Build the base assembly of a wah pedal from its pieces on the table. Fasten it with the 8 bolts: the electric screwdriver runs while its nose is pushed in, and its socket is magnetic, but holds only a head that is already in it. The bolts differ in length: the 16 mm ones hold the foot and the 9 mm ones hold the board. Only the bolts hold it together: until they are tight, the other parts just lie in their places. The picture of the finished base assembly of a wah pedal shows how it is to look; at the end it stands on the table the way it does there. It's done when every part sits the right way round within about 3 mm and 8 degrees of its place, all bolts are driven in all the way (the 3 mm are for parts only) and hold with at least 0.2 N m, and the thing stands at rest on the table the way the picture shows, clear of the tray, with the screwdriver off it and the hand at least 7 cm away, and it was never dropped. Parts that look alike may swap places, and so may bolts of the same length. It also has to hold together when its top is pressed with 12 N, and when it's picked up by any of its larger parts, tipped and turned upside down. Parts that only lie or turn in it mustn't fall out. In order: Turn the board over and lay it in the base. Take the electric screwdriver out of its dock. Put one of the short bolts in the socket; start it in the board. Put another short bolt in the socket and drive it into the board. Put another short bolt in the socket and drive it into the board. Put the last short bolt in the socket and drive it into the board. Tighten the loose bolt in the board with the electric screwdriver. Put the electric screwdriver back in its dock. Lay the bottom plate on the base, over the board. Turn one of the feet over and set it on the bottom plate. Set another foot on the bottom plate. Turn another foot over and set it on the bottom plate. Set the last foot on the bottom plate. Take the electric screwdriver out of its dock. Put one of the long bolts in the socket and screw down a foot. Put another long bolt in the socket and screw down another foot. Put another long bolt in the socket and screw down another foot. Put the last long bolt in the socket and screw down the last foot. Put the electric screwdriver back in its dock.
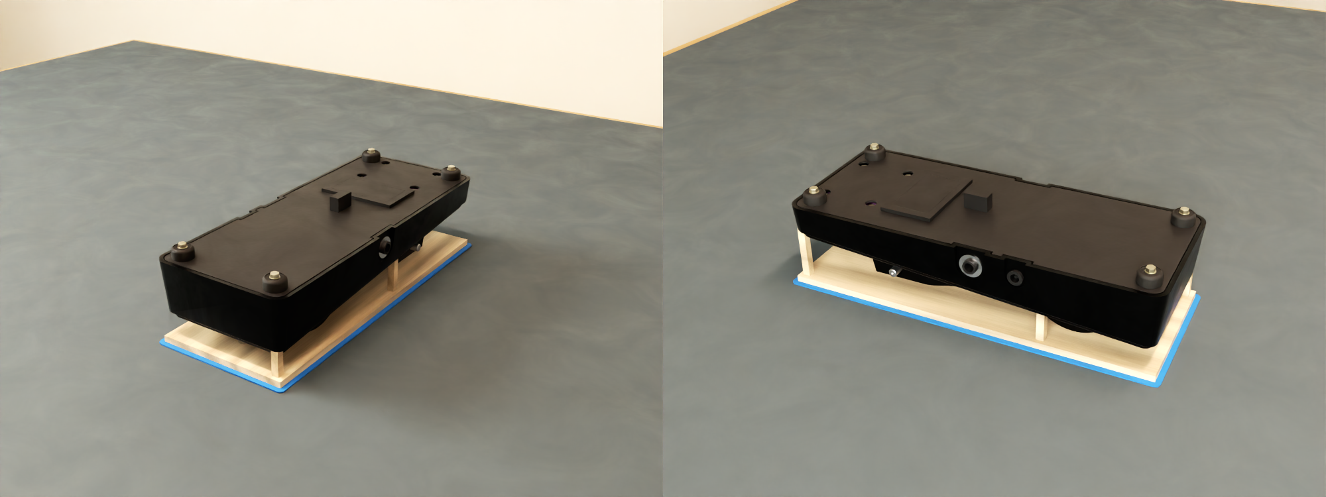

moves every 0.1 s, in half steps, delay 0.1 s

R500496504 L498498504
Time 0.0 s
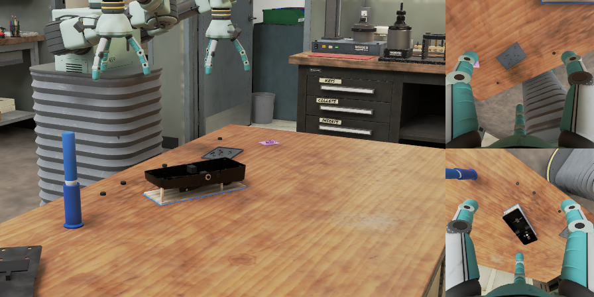C515 R429557671500600500547500588142t500418647i571541647m429541647e454520733 L499566753500600500453500412142t500582647i571459647m429459647e499511823

hold
hold
hold
R498498502
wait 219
R498490504 L500490502
R498474504 L500476502e500482496
R500456504 L500458504e500464496
R500446502 L498448504e502452496
R500452504 L498452504
R498470504 L498470504
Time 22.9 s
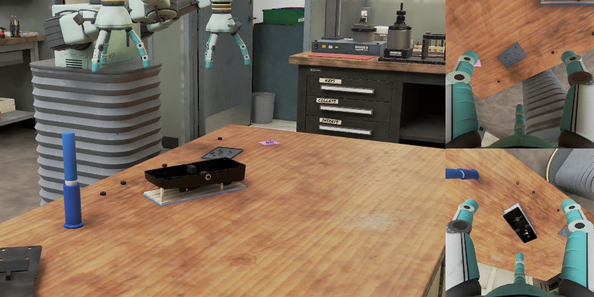C515 R430550671500600500547500588142t500418647i571541647m429541647e454512733 L499559753500600500453500411142t500582647i571459647m429459647e499504823

hold
hold
hold
hold
hold
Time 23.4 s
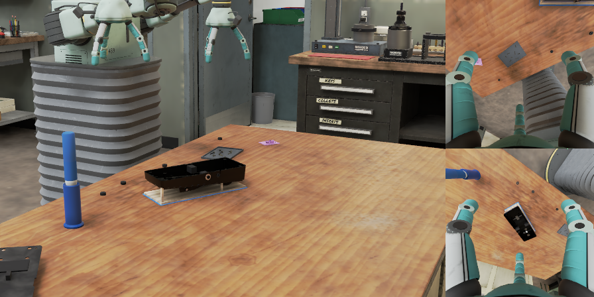C515 R430548671500600500547500588142t500418647i571541647m429541647e453511733 L500557752500600500453500412142t500582647i571459647m429459647e498503823

hold
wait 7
L498498502
L496500502498500502500
L490504497496498506500
L485510493491496511500e506514502
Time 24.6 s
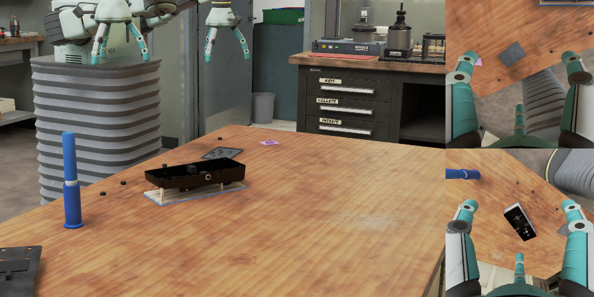C515 R429548671500600500547500588142t500418647i571541647m429541647e453511733 L499557752499600499454499411142t500582647i571459647m429459647e498503823

L477514486486494519500e508516503
L472518480482492525500e511520507
L462518473479490532500e515528507
L457518466477486538500e517534509
L451512462472480544500e519538512
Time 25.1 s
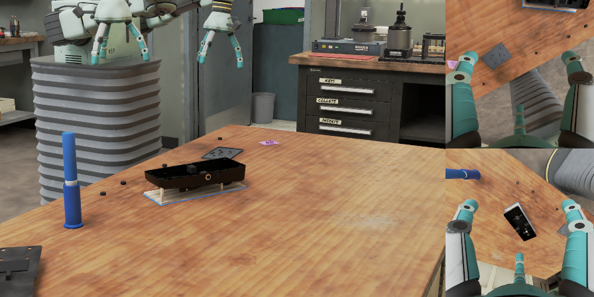C515 R429548671500600500547500588142t500418647i571541647m429541647e453510733 L492561746480597486461480410142t500582647i571459647m429459647e501507825

L450506456470474550500e521542516
L448498451469468556500e522546520
L452486448471462562500e522548520
L459474444470454568500e522552522
L473466444474448574500e522554526
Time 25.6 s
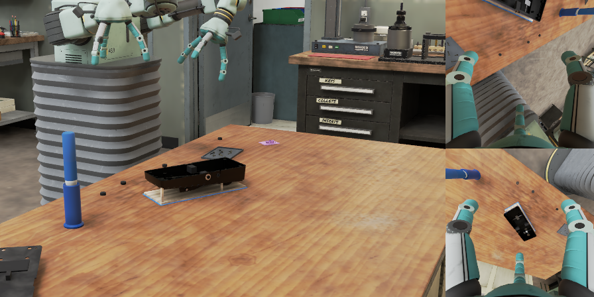C515 R429548671500600500547500588142t500418647i571541647m429541647e453510733 L481560734451577459498452412142t500582647i571459647m429459647e505516829

L489458443475444578500e520558526
L508452447479440583500e518556528
L530454450483436583500e518558528
L550458456489434585500e516558529
L567464461493434584500
